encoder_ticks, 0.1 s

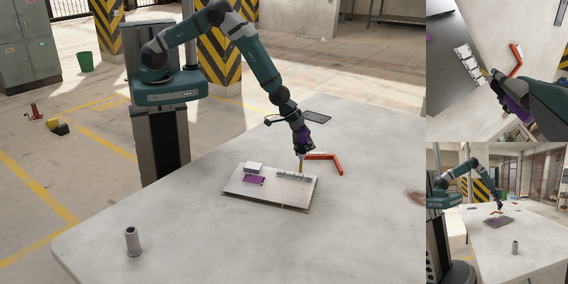R joints -48 53 93 -4 -106, 527 472 149, 84 8 -53, -44 66 -61, 0, tips 71 93 78, 22 50 86, 5 41 73. Torso joints 716. Base. Camera 1520 -132 815, -85 21 -48, 26 96 -4
1496,2655,3104,2002,844,0,71,93,78,22,50,86,5,41,73,716,0,0,2048

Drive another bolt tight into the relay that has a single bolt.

1495,2638,3111,2012,847,0,64,96,80,22,48,80,5,42,66,716,0,0,2048
